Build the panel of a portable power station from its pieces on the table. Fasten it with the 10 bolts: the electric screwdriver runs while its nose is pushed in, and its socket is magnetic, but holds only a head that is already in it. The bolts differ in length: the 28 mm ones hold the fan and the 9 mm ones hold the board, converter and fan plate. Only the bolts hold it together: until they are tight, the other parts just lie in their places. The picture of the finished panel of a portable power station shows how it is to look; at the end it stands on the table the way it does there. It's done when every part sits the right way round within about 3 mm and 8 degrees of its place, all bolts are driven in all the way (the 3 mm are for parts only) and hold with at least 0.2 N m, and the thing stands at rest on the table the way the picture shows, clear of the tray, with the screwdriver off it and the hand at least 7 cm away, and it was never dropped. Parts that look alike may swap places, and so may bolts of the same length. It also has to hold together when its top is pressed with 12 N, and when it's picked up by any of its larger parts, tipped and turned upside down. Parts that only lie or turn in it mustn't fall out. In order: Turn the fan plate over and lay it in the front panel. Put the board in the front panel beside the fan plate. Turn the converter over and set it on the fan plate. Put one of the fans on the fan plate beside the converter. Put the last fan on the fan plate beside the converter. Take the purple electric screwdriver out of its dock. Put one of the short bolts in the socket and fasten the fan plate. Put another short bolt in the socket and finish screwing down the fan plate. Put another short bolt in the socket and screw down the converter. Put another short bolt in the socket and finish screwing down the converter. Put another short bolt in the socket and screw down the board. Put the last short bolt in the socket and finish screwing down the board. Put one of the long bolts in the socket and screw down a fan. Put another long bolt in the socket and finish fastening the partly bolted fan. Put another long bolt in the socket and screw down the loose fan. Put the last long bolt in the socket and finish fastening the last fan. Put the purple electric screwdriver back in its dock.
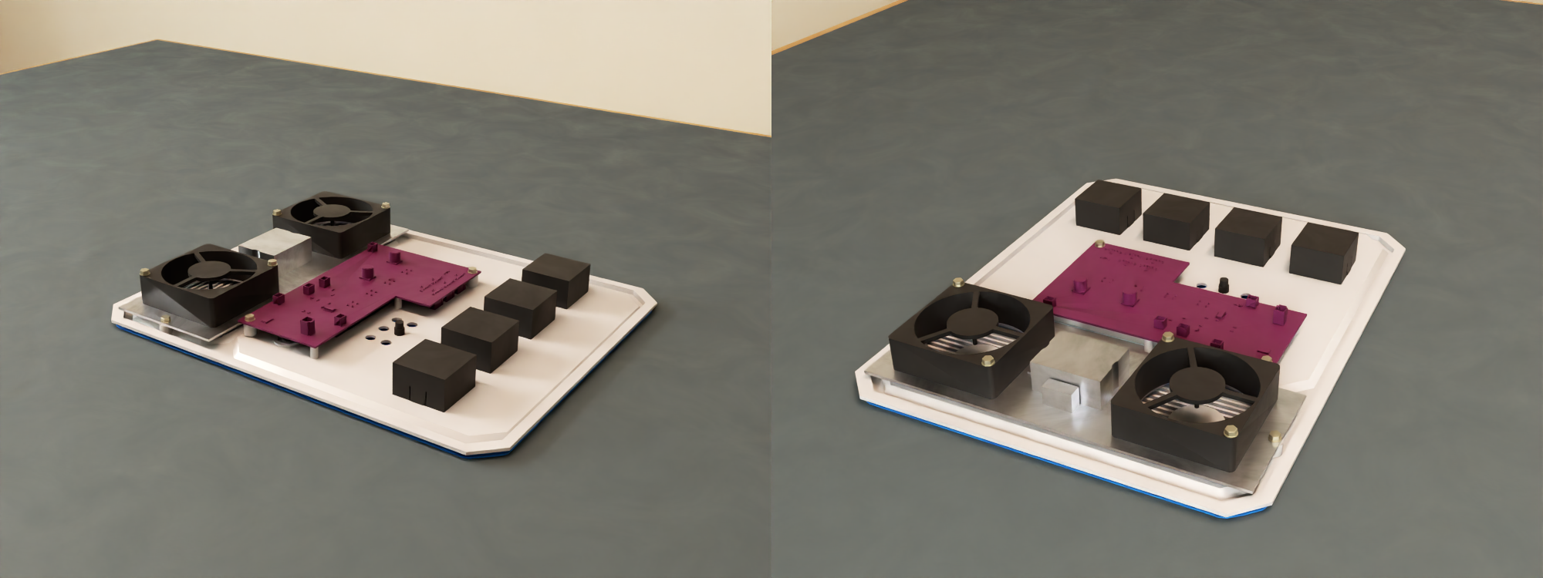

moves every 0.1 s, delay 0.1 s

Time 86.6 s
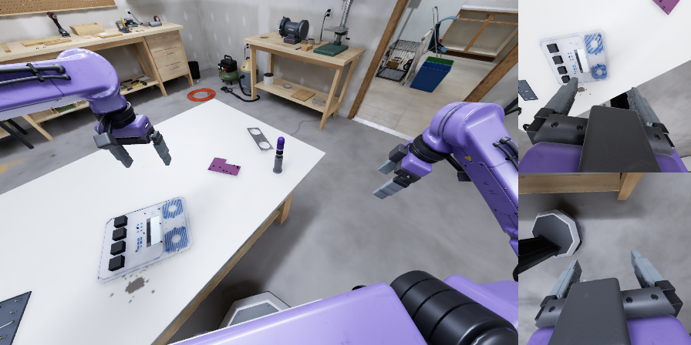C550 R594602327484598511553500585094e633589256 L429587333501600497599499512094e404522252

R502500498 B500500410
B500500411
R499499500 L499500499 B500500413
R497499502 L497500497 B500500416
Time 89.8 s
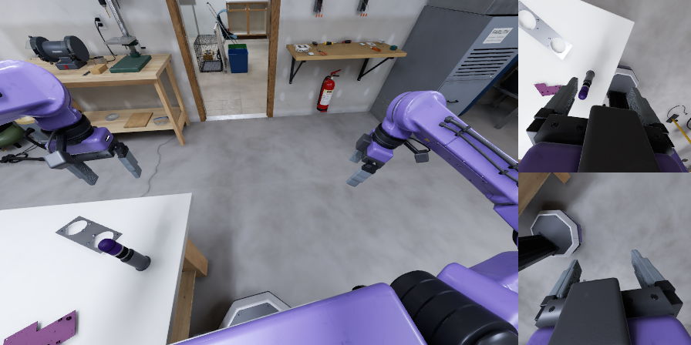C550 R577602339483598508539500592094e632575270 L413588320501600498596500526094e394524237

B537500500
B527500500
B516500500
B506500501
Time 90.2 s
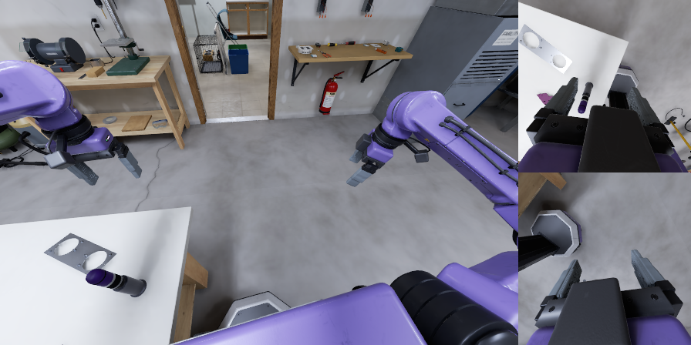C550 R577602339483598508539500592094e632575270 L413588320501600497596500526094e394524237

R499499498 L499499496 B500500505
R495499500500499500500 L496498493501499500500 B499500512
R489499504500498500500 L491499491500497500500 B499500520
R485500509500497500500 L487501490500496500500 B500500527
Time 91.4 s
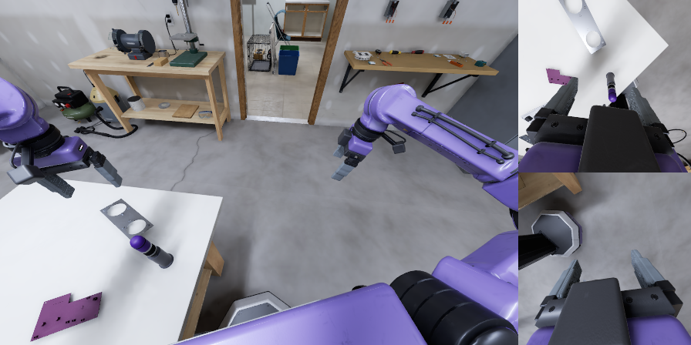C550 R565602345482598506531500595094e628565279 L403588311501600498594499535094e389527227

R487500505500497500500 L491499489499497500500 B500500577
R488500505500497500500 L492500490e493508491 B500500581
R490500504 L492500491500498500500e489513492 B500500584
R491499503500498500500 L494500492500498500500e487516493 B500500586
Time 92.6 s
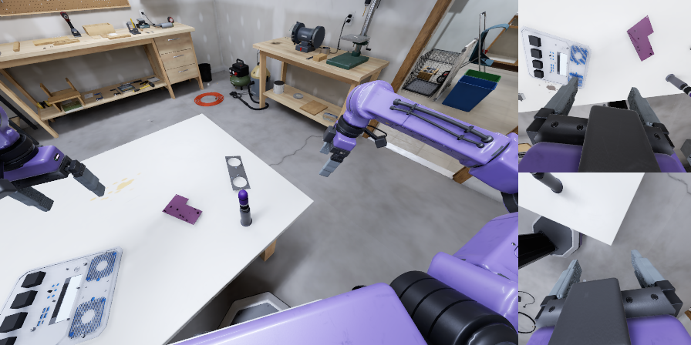C550 R557602348482598505525500597094e623559286 L398588304502600498591499541094e382535220

R504500498 L503499502 B500500585
R505500498501501500500 L504499504500501500500e506492504 B500500582
R506500497 L505500505500502500500e509488505 B500500578
R508500497500502500500 L505500506 B500500574
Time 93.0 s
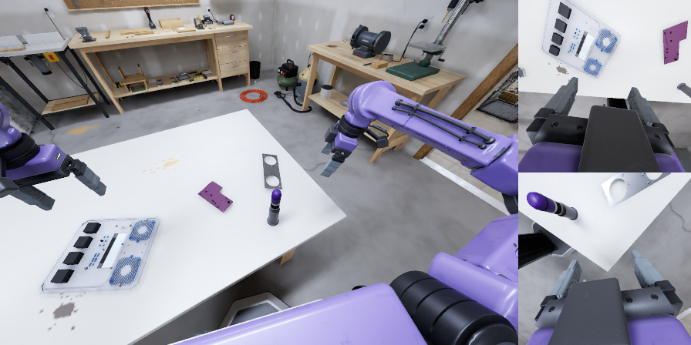C550 R558602348482598505525500597094e624560285 L398588305502600498591499541094e383534221

R510500496500502500500 L506500507500502501500e509488507 B500500569
R511500495500502500500 L507500509500502500500 B500500565
R511500495500503500500 L508499510500503500500 B500500559
R512500495 L509499510500503500500e508492510 B500500554
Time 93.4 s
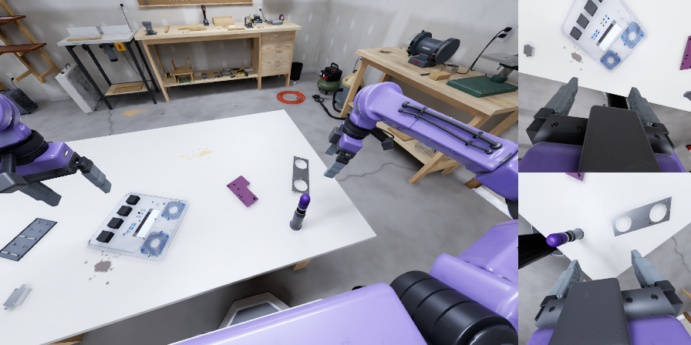C550 R561602347482598506528499596094e626562283 L400588307501600498592500539094e386530223

R513500494500503500500 L510500510500503500500 B500500547
R514500493500503500500 L511500511500503500500 B500500541
R516500493500504500500 L512500512500503500500 B500500535
R516500493500503500500 L512499513501503500500 B500500529
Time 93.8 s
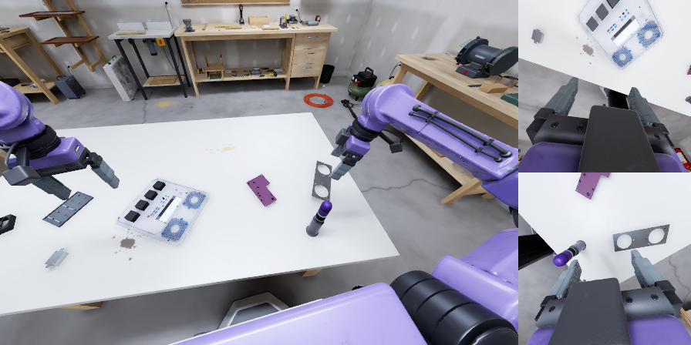C550 R565602345482598507531499595094e628565279 L403588311502600498594499535094e389527227

R516500493500503500500 L512500513501504500500 B500500521
R516501492499504500500 L513500513501504500500 B500500514
R517500491499504500500 L514500513500504500500 B500500507
R517500491500504500500 L514499513500504500500
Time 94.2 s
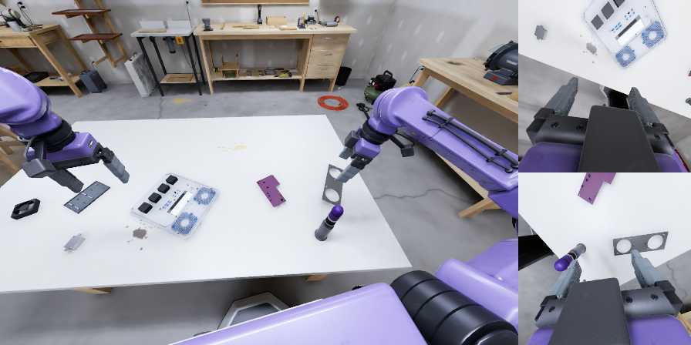C550 R571602342482598507535499594094e630570275 L408588315501600498595499531094e391525232

R515500492500503500500 L512500511500503500500
R511500494500503500500 L509500508500502500500
R507500496 L505500505
L502500502500501500500
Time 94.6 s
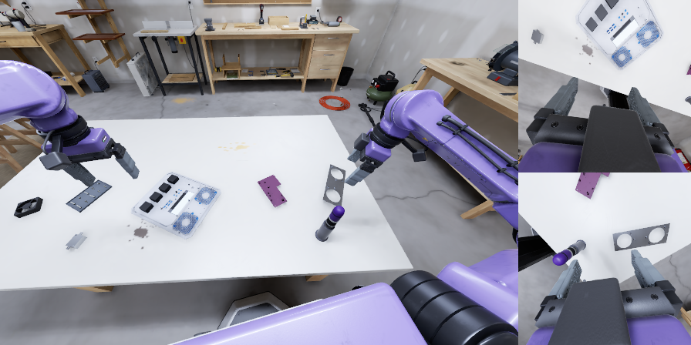C550 R576602339482598508539500592094e632575271 L412588319501600498596500527094e393524237

hold
L500500500
hold
hold
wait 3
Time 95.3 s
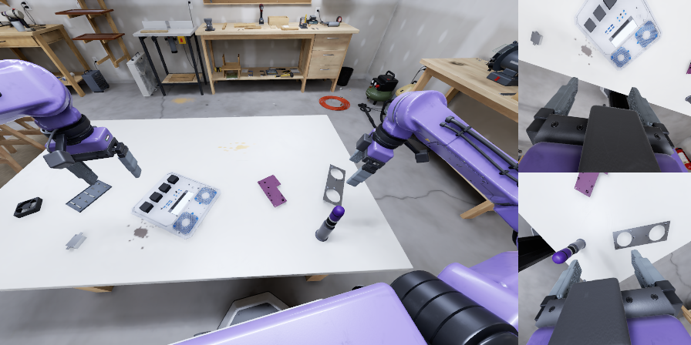C550 R577602339482598508540500592094e632576270 L412588320501600498596500527094e394524238

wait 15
R501498501
R504493506
R508489515
R516489530
R523494542
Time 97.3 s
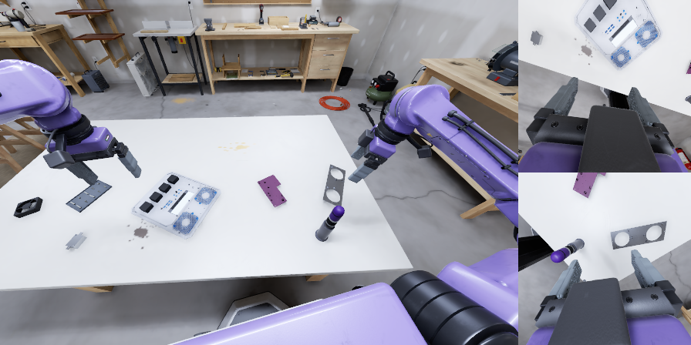C550 R578600342482598508540500592094e632574272 L412588320501600498596500527094e394524238

R528499551
R529505553
R528514551501499500500
R524526545
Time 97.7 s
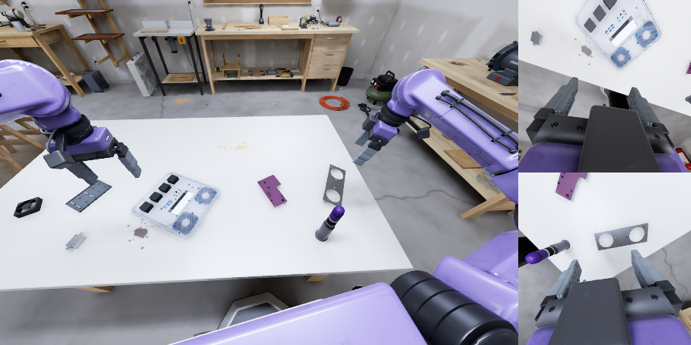C550 R588599359482598507540501592094e628566279 L412588320501600498596500527094e394524237

R519540534
R514551524
R508557514
R504560507
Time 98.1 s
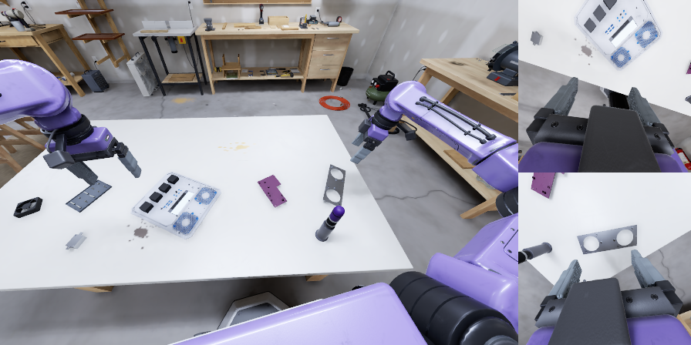C550 R594613371482598507539501592094e624563286 L412588320501600498596500527094e394524237

R502561502
R501561500
R500561499e498514506
R500559499
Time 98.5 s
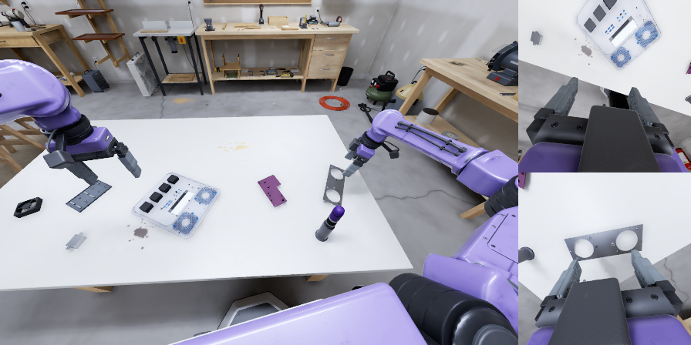C550 R595634373482598508539500592094e623566288 L412588320501600498596500527094e394524238

R500552499
R500540499
R500527499
R500515499
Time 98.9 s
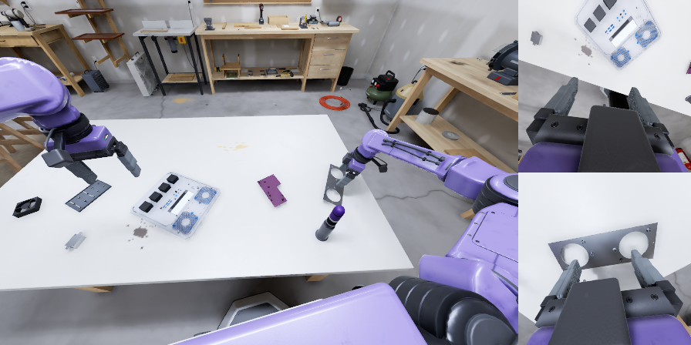C550 R595651372482598508539500592094e621569291 L412587320501600498596500527094e394524237

R500506499
R500502499
hold
hold
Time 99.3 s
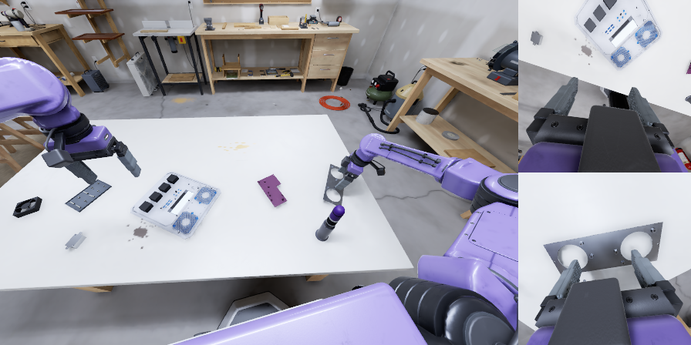C550 R595654372482598508539499592094e621570292 L412587320501600498596500527094e394524238

R500500500
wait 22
R499505500
R497513500
R495519500
R495519500
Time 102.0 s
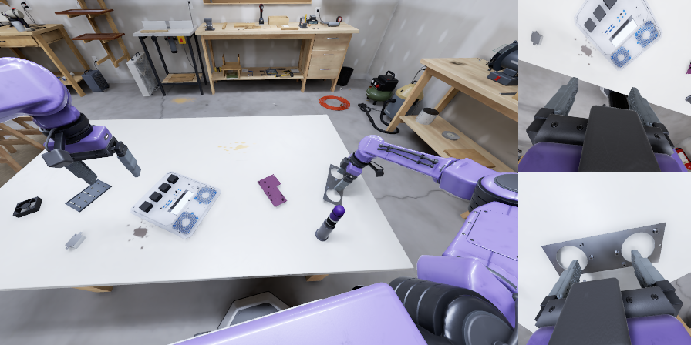C550 R594656372482598508539500592094e621570293 L412587320501600498596500527094e394524238

R496516500
R498512500
R499508500
R499504500500500500500
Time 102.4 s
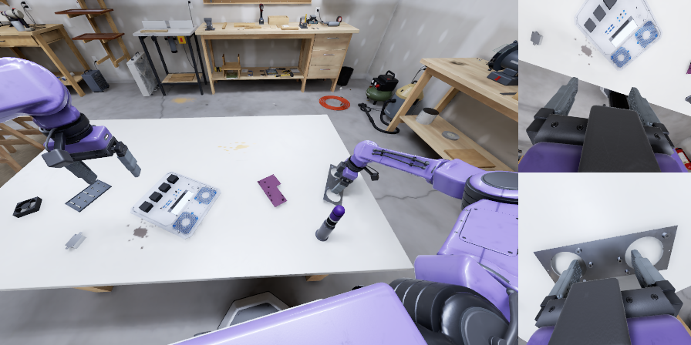C550 R593662372482598508539500592094e619572295 L412587320501600498596500527094e394524237

hold
hold
R500499500500500500496
hold
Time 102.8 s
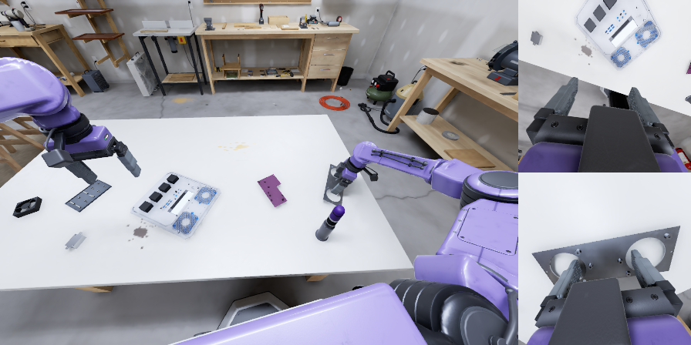C550 R593663372482598508539500592094e618572295 L412587320501600498596500527094e394524237

R500499500500500500496
hold
R500500500500500500496
hold
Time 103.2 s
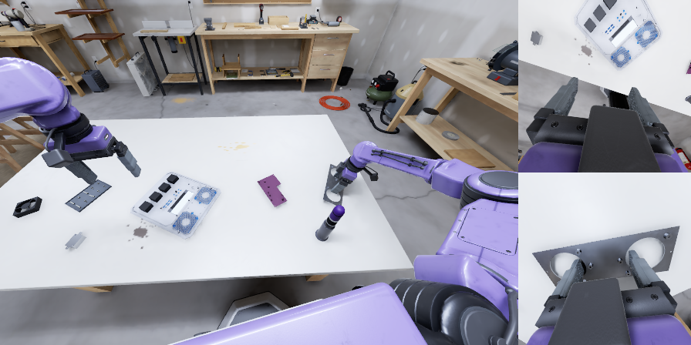C550 R593662372482598508539500592082e618572295 L412587320501600498596500527094e394524238

R500500500500500500496
hold
R500500500500500500496
hold
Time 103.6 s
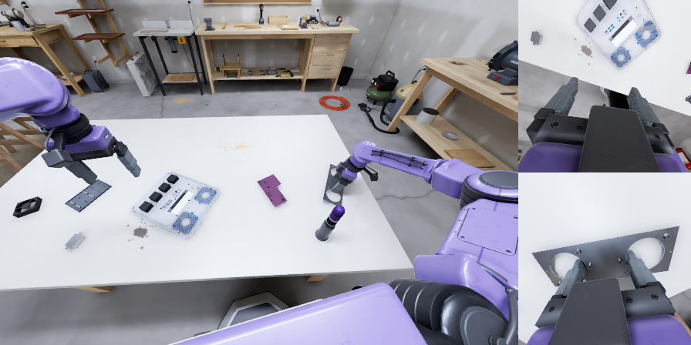C550 R593662372482598508539500592079e618572295 L412587320501600498596500527094e394524238

R500500500500500500496
hold
R500500500500500500505
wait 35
R500496500 L506501502501500496500
R500489500 L514503505502500490500
R499477500 L523505507502499485500
R497465499500500501500 L527506508503499481500
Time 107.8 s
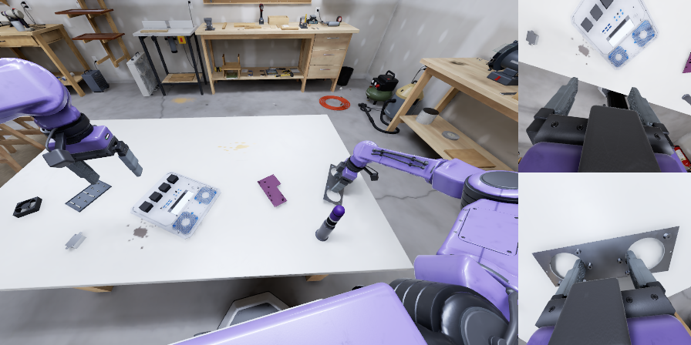C550 R593661372482598508539500592078e619571295 L414587321505600499596495527094e393525238

R485459496500498505500e509496487 L530505509503499479500
R469459492500497511500 L531505509504499478500e485517504
R452465488500495517500e508501489 L532504509503499478500
R443469486500494520500 L532504509504499478500
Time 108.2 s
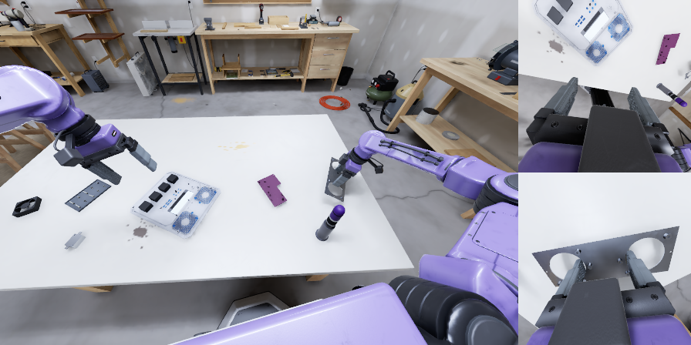C550 R588648371477597508538501593078e622569291 L424588324529596502592472527094e390529239

R440474485500494522500 L531505509504499478500
R439474485501494523500 L531504510504499478500
R439473485501494523500 L530504509503499479500
R438472484501494523500 L530504509503499478500
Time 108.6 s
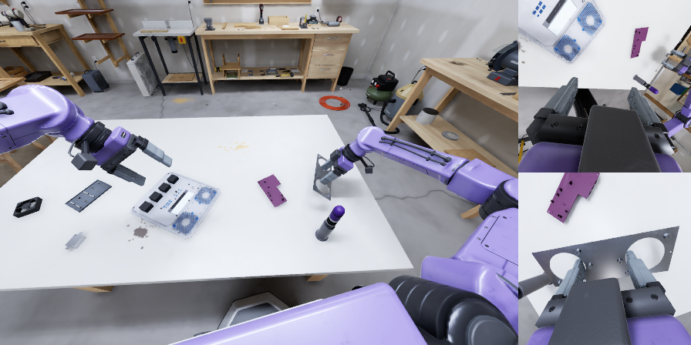C550 R568639366453588506530509595078e624570288 L435590327553585507581448526094e385536241

R439472485500494523500 L530503509504499478500
R439472485500494523500 L530503509504499478500
R440471485501494523500 L530502509504499478500
R440471484501494522500 L529502509503499478500
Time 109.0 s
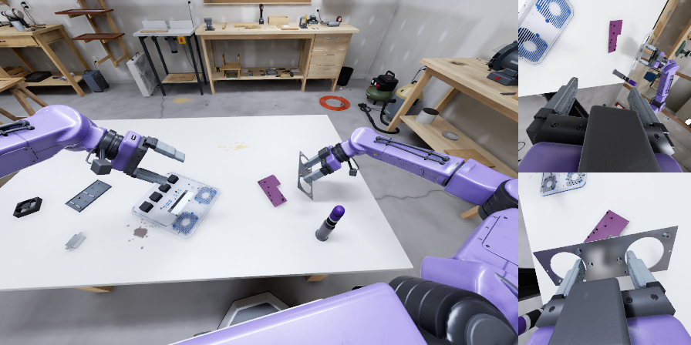C550 R547629361431573502520515597078e623570289 L446591331573568511564427524094e382543243

R440470485501494523500 L529501509504499478500
R440470484501494523500 L529501510504499478500
R440470485501494523500e489508515 L529501510504499478500
R440470484501494522500 L528502509503499478500
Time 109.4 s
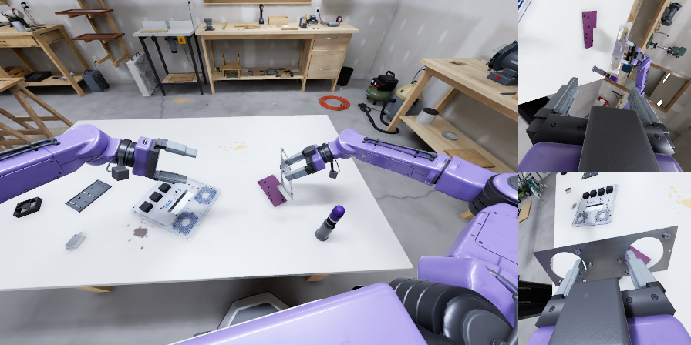C550 R526620356415552497508518598078e621570292 L456591334588546514543412521094e380551247

R441470484500494522500 L528502508503499479500
R442470484500494523500 L527501509503499479500
R443470484501494523500 L523501507503499482500
R444471483501494523500 L517501505502499486500
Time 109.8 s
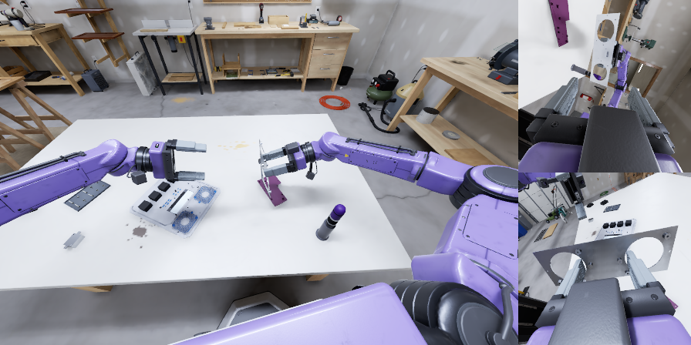C550 R505608350404528490495518598078e615572299 L465590338596522516519404518094e380559252

R446471484501495522500e475523521 L510500503502499492500
R450474484500495520500 Le500506503
R460478488500497517500
R473486491500498512500 L500501499500500499500
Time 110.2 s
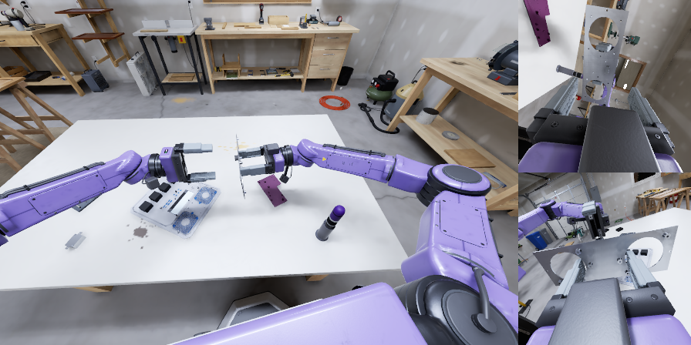C550 R486600344401503483484514598078e607580306 L470592339598509517507401516094e380565255

R483491496500499508500
R490495497
R494497498
R497498499500500501500
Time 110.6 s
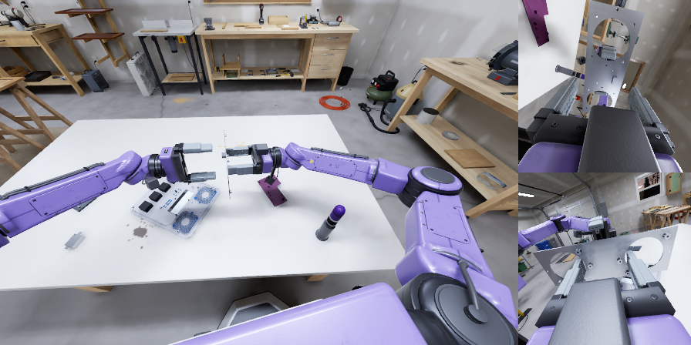C550 R478595342402491481480512597078e602585309 L470591339598508518506401516094e380566255

hold
hold
hold
hold
hold
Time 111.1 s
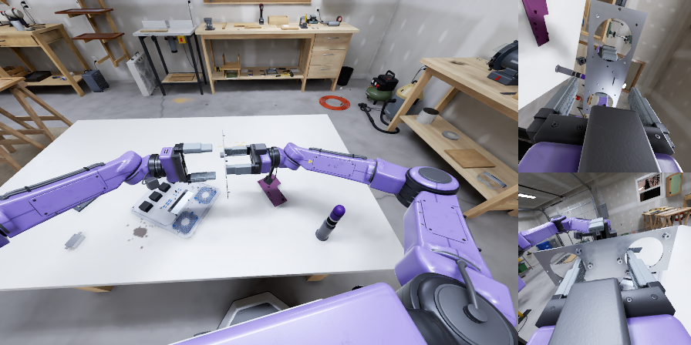C550 R477595342402491481480512597078e601585310 L470591339598509517506401516094e380566255

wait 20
L505501501
L512501503
L518501504
L519501504
L516501503
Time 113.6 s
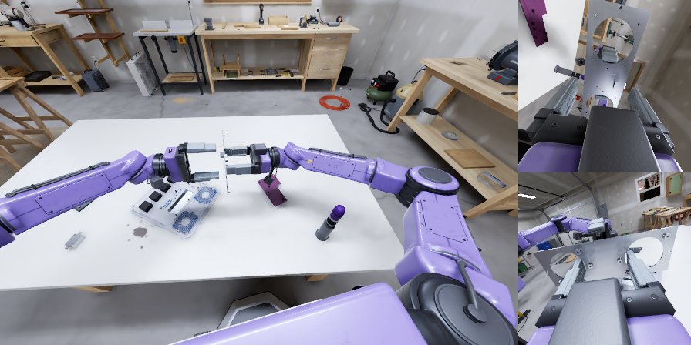C550 R477595342402491481480512597078e601585310 L473591340598508517506401516094e381566257

L512501502
L508500501
hold
hold
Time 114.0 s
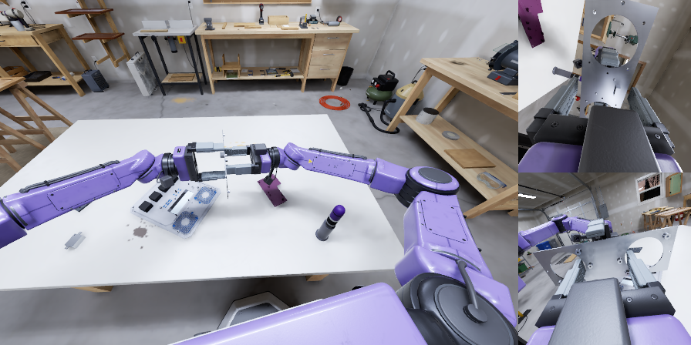C550 R477595342402491481480512597078e601585310 L478592341598509517506401515094e383566260

hold
L500500500500500500496
hold
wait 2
L500500499500500500496
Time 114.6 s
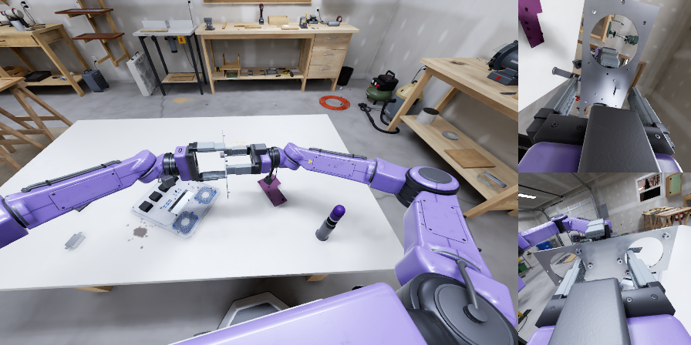C550 R477595342402491481480512597078e601585310 L478592341598509517506401516092e383566260

L500500499500500500496
L500500500500500500496
L500500500500500500496
L500500500500500500496
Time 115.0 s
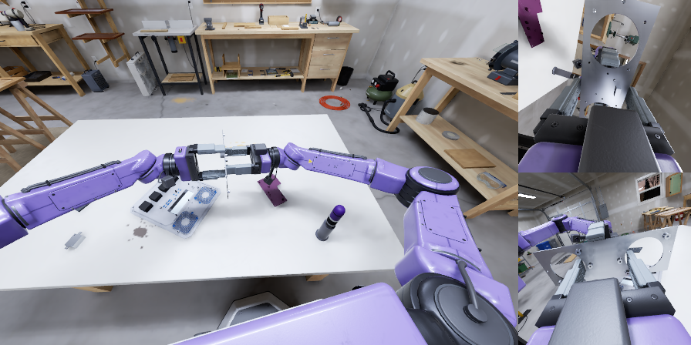C550 R477595342402491481480512597078e601585310 L478592341598509517506401516084e383566260

hold
L500500500500500500496
hold
L500500500500500500505
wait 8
R500500499500500500514
hold
hold
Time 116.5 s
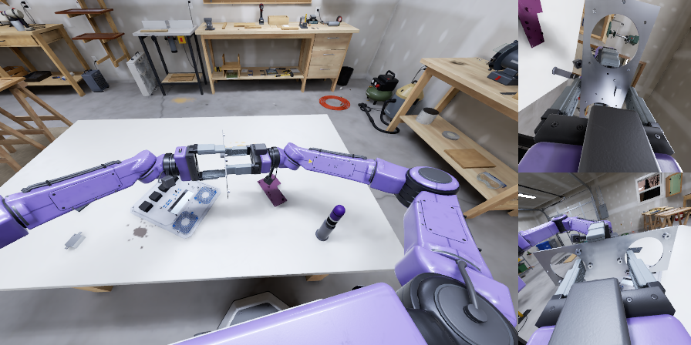C550 R477595342402491481480512597090e601585310 L478592341598509517506401516083e383566260

L500499500
R503500501
R510501502
R519502504
R531503506
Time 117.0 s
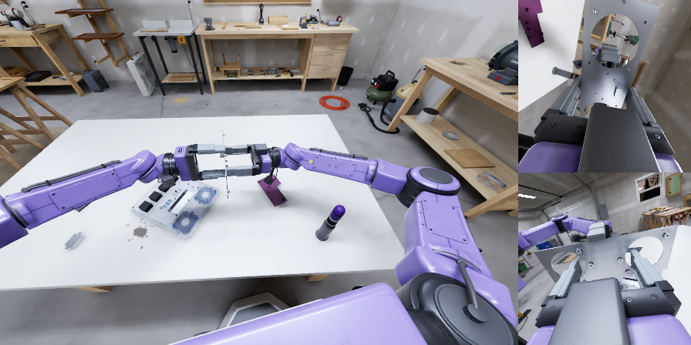C550 R478595342402491481480512597092e602585309 L478592341598509517506401516083e383566260

R539503512499501500500
R541503521495504498500
R536502529491508496500 L499502499500501501500
R525500535487512495500 L494510499501503507500
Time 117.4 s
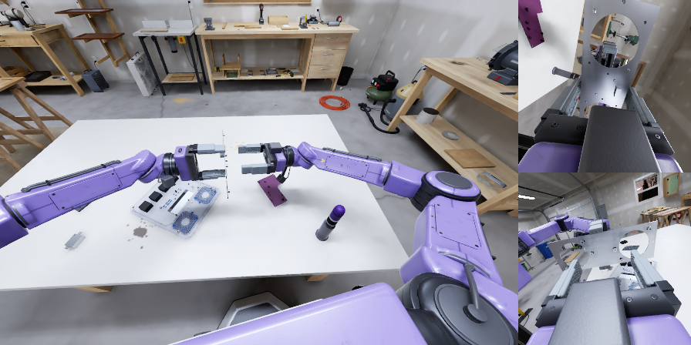C550 R490596346402491483482514597092e608584305 L478592341598509517506401516083e383566260

R515498538485515494500 L489518499502505513500
R509498539485516493500 L484525499503507518500
R508497539485516493497 L482528499503508520500
R508498538485516493500 L481529498503508521500
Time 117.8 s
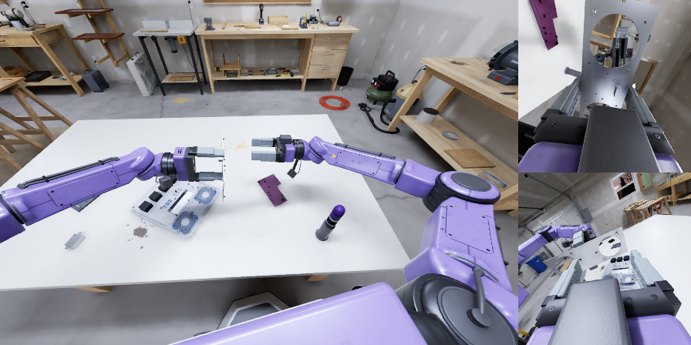C550 R497596359400497500499531595092e612580302 L475597341597520513519403513083e384563261

R508498536484516494500 L481529499503508522500
R507499534484516494500 L481529499504508522500
R507500532484516493500 L481529499504508522500
R507501529485515493500 L480529498504508522500
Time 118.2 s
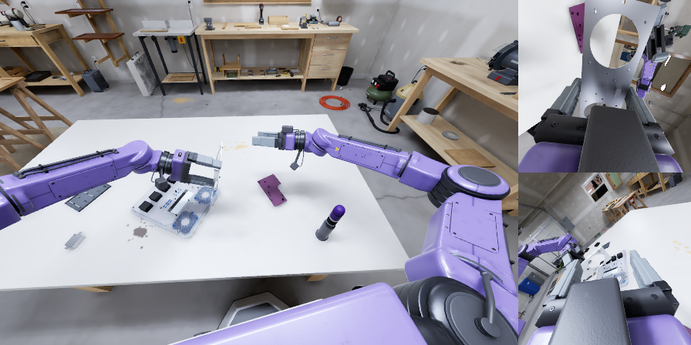C550 R500595371402507519520548585089e611576303 L469608340589544504544411506083e387557263

R507501527485515493503 L479528498503508522500
R507501524485516493500 L479528498503508522500
R508501523485516493495 L479528499503507521500
R508501520484516493500 L479528499504508521500
